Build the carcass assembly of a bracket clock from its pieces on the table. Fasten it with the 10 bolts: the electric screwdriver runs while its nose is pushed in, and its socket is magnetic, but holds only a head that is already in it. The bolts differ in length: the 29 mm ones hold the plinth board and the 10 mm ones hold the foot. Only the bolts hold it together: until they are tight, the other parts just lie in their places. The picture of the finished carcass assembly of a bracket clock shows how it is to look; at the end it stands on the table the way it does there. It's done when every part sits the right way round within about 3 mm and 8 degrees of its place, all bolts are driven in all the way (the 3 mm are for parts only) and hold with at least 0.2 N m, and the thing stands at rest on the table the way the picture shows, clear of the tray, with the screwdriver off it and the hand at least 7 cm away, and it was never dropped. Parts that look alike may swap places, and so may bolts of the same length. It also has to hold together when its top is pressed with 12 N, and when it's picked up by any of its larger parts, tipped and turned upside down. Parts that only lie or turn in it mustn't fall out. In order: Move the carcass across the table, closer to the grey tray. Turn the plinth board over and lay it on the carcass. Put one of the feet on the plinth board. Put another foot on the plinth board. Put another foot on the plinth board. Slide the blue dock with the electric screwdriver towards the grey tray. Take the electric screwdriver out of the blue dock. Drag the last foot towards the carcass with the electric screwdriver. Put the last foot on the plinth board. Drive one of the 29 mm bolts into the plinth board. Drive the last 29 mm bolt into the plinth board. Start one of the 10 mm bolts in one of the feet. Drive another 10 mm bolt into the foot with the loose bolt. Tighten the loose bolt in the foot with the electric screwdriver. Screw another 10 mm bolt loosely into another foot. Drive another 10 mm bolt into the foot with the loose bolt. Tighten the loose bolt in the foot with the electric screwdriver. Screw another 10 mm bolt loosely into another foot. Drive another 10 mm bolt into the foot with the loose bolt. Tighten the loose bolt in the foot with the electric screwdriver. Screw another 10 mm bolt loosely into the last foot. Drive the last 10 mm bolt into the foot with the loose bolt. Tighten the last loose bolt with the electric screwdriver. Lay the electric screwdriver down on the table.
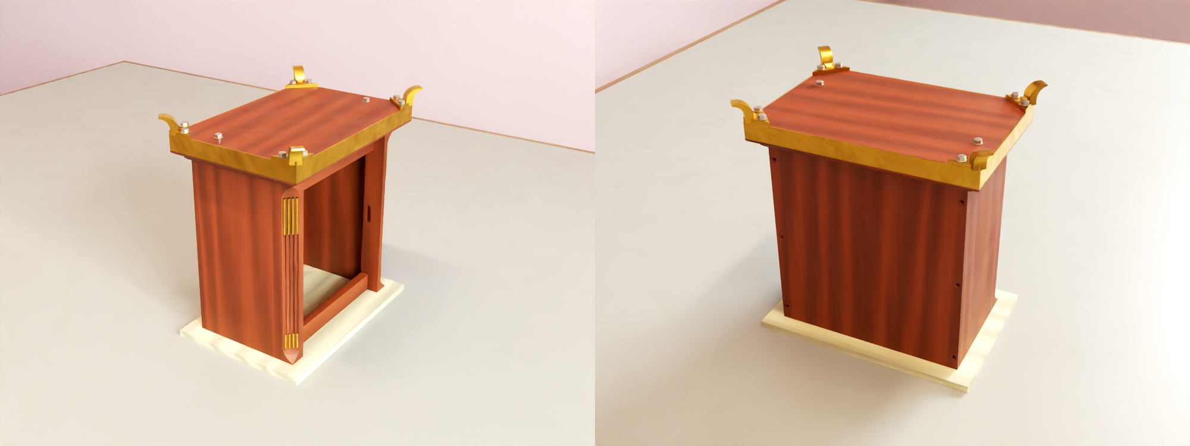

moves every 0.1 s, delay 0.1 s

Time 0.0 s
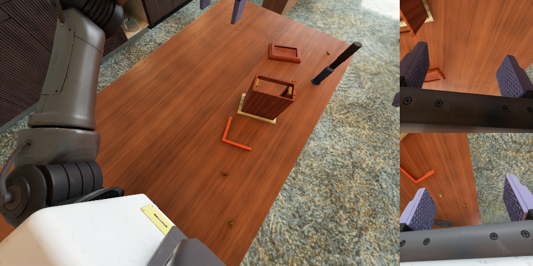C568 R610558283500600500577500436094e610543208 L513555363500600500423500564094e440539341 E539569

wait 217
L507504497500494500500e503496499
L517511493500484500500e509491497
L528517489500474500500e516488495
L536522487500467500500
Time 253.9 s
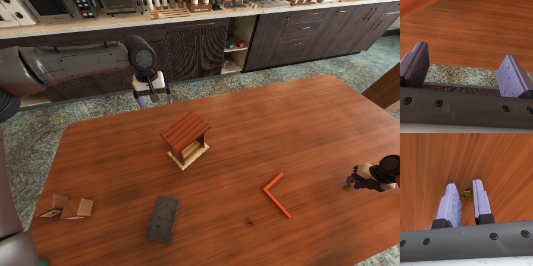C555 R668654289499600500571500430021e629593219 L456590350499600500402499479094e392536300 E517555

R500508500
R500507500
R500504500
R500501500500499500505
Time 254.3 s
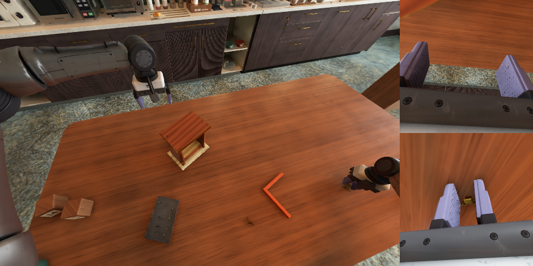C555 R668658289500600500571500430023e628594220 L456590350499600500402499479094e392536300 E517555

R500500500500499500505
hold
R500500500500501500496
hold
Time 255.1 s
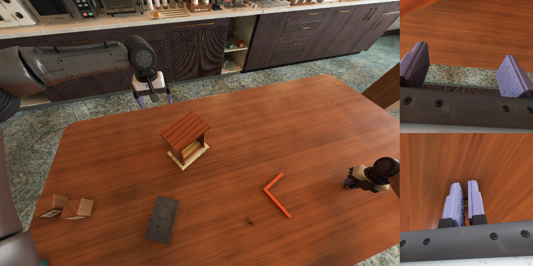C555 R668658289500600500572500430009e628594220 L456590350499600500402499479094e392536300 E517555

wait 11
R500498501
R497489501
R493479502500501500500
R481478506500504500500
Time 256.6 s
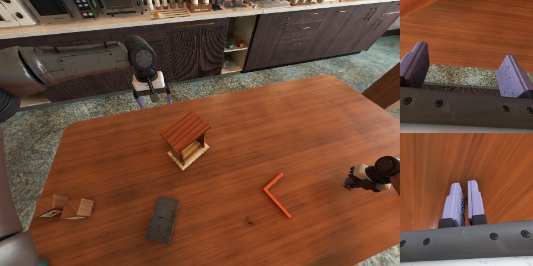C555 R667655290500600500572500430009e629594220 L456590350499600500402499479094e392536300 E517555

R467483510500506500500
R457486513500507501500e503494496
R454485514500508501500
R454484515500508500500
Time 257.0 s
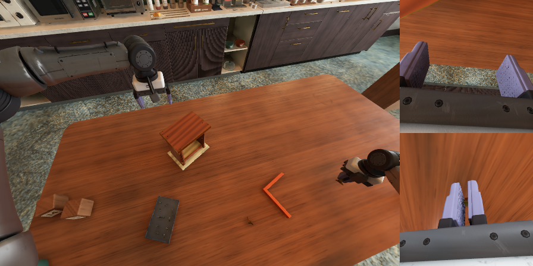C555 R652648294500600500565500424009e631591216 L456590350499600500402499479094e392537300 E517555

R454485516500508500500
R453485516500508501500
R453485516500508501500
R453485515500508500500
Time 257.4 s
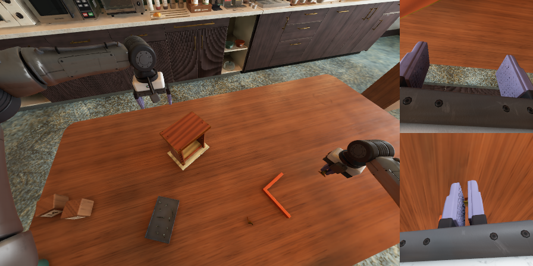C555 R633641301500600500555500417009e630591219 L456590350499600500402499479094e392537300 E517555

R453485514500508500500
R454485514500507501500e492498519
R454485515500508501500
R453485515500508500500
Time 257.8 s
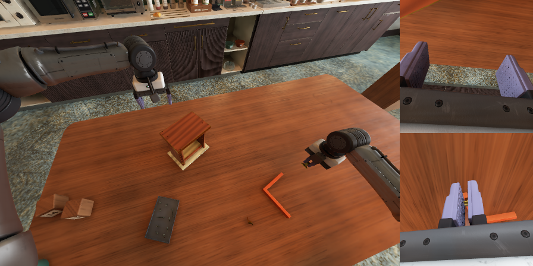C555 R613635307500600500546500411009e627591225 L456590350499600500402499479094e392537300 E517555

R452485515500508500500
R453484514499508500500
R453484514499508501500e483497527
R453484515500507501500
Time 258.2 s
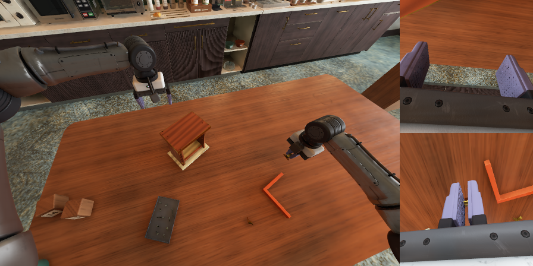C555 R593628313501600500534500406009e621591236 L456590350499600500402499479094e392537300 E517555

R454485515500507500500
R453485514500508500500
R453485514500508500500
R454485514500508500500e475492527
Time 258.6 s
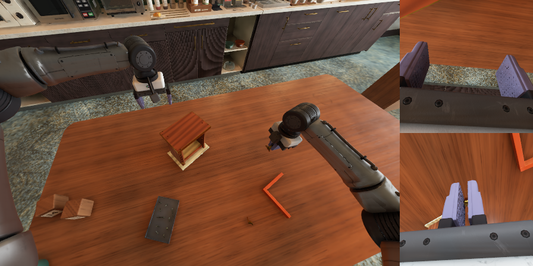C555 R573622320500600500523500403009e612590247 L456590350499600500402499479094e392537300 E517555

R454486515500508500500e476483527
R454485515500508500500
R453485514500508501500
R452485514501508501500e469483524
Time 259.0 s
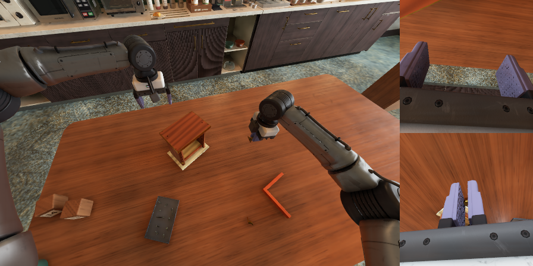C555 R554615326501600499511499401009e601585259 L456590350499600500402499479094e392536300 E517555

R454485514501507500500e469476523
R455484515500506500500
R454486514500505500500
R453485514500504500500
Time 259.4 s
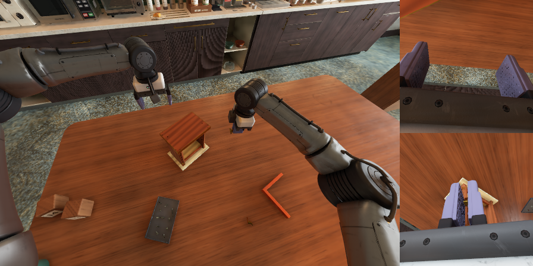C555 R534610332500600500501500400009e587579269 L456591350499600500402499479094e392537300 E517555

R455485514500503500500
R463491512500502500500
R472499509501502500500e474493508
R485509505
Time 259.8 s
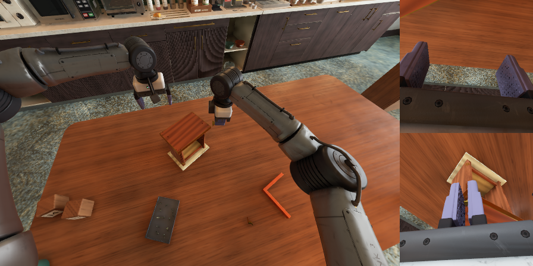C555 R517605338500600500497500400009e570575276 L456591350499600500402499479094e392537300 E517555

R495513502
R500510501
hold
hold
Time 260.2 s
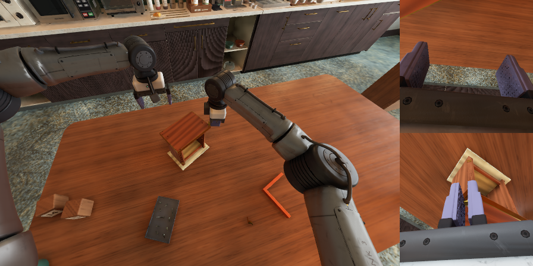C555 R514609339500600500496500400009e566575277 L456590350499600500402499479094e392537300 E517555

hold
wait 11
R499502500
R498504500
R497506500500499501500
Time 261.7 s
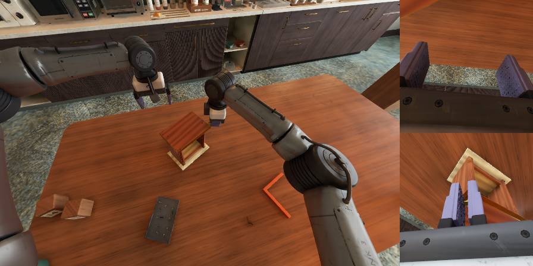C555 R514609339500600500496500400009e566575277 L456590350499600500402499479094e392537300 E517555

R498505500
R499504500
R500503500
R500503500
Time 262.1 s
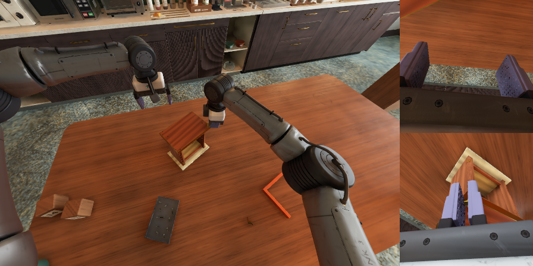C555 R513611339500600500497500400009e566577277 L456590350499600500402499479094e392537300 E517555

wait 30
R500501500
R500500500500500500508
hold
hold
hold
hold
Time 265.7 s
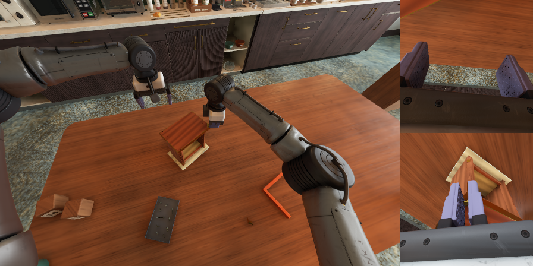C555 R513611339499600500497500400014e566577277 L456590350499600500402499479094e392537300 E517555

hold
hold
R500492499
R500480499
R509476497
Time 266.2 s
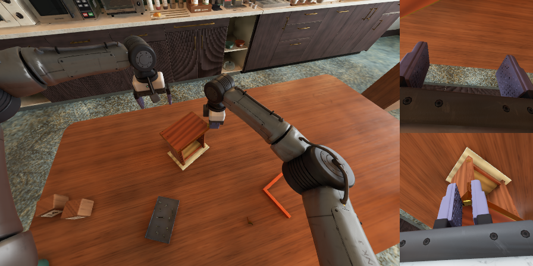C555 R513610339499600500497500400017e566576277 L456590350499600500402499479094e392537300 E517555

R520480493
R533486488e533491491
R542489484e542486486
R546493483 Le501499500
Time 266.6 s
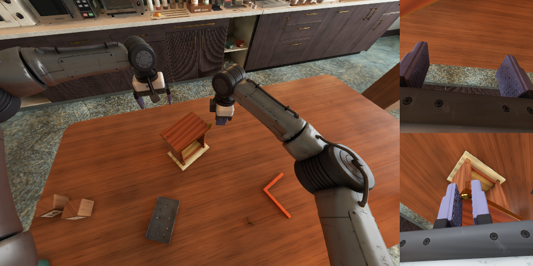C555 R521602336499600501497501400017e574572275 L456590350499600500402499479094e392537300 E517555

R546496483e542497481
R546499482 Le501505499
R546496483e539494478
R547503483e538491475
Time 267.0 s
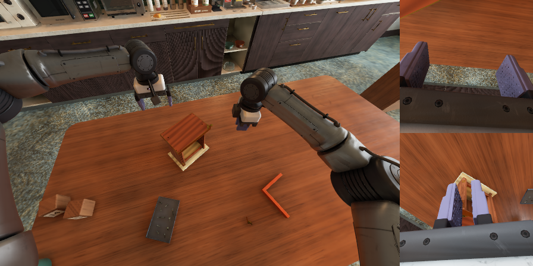C555 R540601329499600501497501400017e592572267 L456592350500600500402500479094e392537300 E517555

R547500482
R546504483499500500500
R545508482
R545507482e529502471
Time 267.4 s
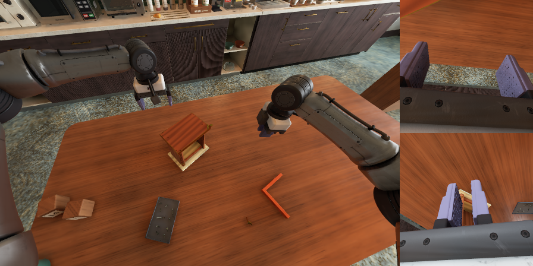C555 R560602321499600500497500400017e608570256 L456592350499600500402499479094e392537300 E517555

R546509482
R546510483
R544512483
R542513483
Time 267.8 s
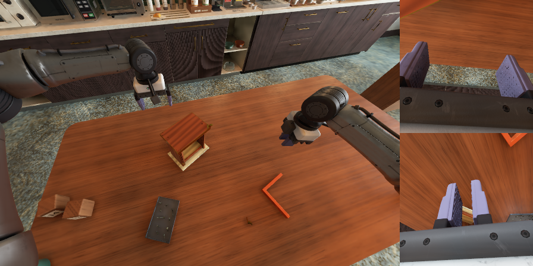C555 R579605313499600500497500400017e619572243 L456592350499600500402499479094e392537300 E517555

R540514484
R534513487
R525510491
R514506495
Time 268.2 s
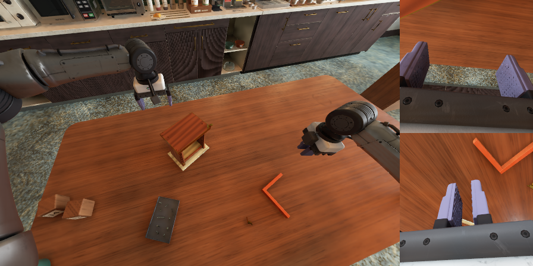C555 R596611307499600500497500400017e627575232 L456592350499600500402499479094e392537300 E517555

hold
hold
hold
hold
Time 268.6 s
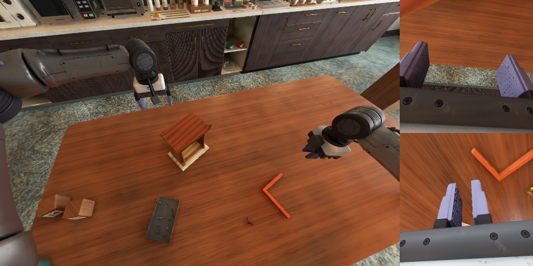C555 R599612305499600500497500400017e628575229 L456592350499600500402499479094e392537300 E517555

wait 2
B499499500
B491494500
B478486500
B465477500
B456471499
